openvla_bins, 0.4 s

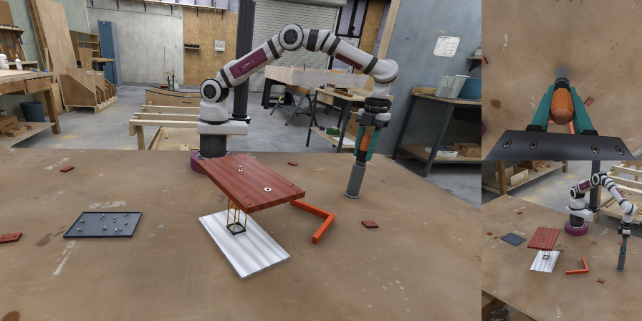R 384 -19 795, -8 92 38, 59 35 -73, 29. Camera 407, 7 -92 -38

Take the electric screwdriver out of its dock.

129 122 126 128 128 128 0
